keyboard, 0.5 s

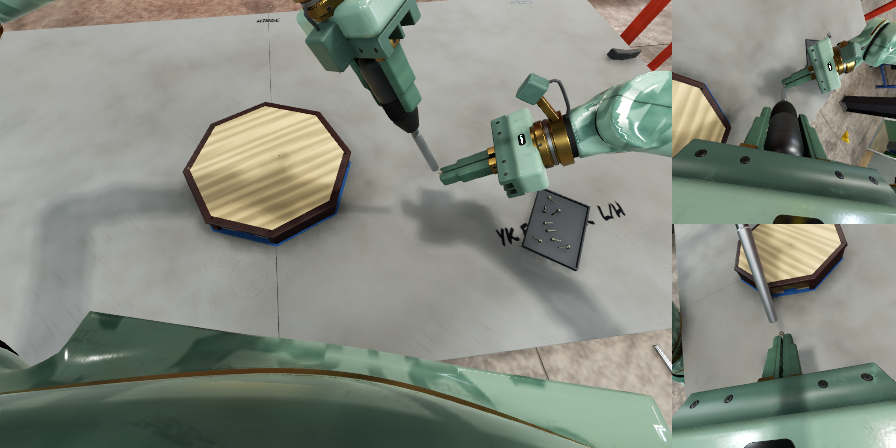R 183 375 266, -73 68 9, 14 1 99, 2. L 69 232 277, 57 82 -8, 56 -45 -70, 36. Base. Camera 488, 0 90 43, 100 0 0

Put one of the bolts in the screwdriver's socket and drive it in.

R> a4 r3 s1 x2 L> x22
